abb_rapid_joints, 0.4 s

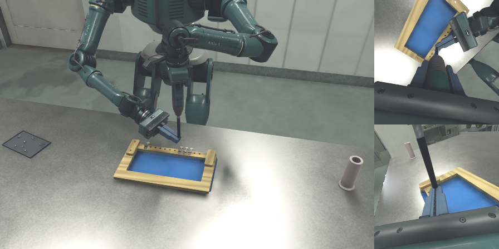R joints 41 14 -73 77 -82 12 -57, 484 149 80, 33 90 -27, 94 -34 1, 2. L joints 75 33 -64 94 78 -109 -10, 489 159 246, -1 0 -100, -92 -40 1, 36. Torso joints 408. Base. Camera 1361 393 832, -77 -18 -61, -23 97 0
T_ROB_R: MoveAbsJ [40.6,14.1,-73.2,77.2,-81.8,12.1,-57.3], vmax, fine, tool0;
T_ROB_R: g_MoveTo 1.7;
T_ROB_L: MoveAbsJ [75.4,33.1,-64.1,93.7,78.4,-108.5,-10.3], vmax, fine, tool0;
T_ROB_L: g_MoveTo 35.5;
Set_torso [408.4];
Set_base [0.0,0.0,0.0];

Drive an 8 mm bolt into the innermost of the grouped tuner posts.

T_ROB_R: MoveAbsJ [40.6,14.1,-73.2,77.2,-81.8,12.2,-57.4], vmax, fine, tool0;
T_ROB_R: g_MoveTo 16.7;
T_ROB_L: MoveAbsJ [75.4,33.1,-64.0,93.7,78.4,-108.5,-10.2], vmax, fine, tool0;
T_ROB_L: g_MoveTo 0.7;
Set_base [0.0,0.1,0.0];
